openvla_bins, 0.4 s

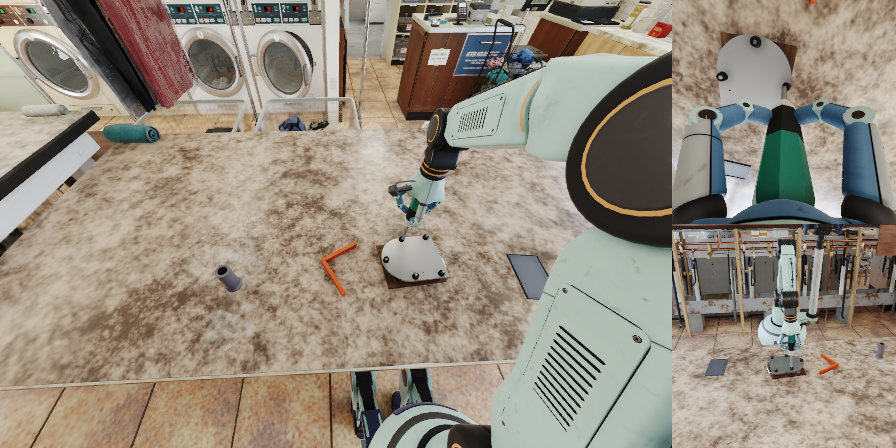R 213 -22 625, -4 63 77, 23 -75 63, 29, tips 0 -23 132, 19 9 132, -19 12 132. Base. Camera 639, 0 -62 -78

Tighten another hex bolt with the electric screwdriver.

128 127 129 128 128 128 25 128 128 128 128 128 128 128 128 128 128 128 128
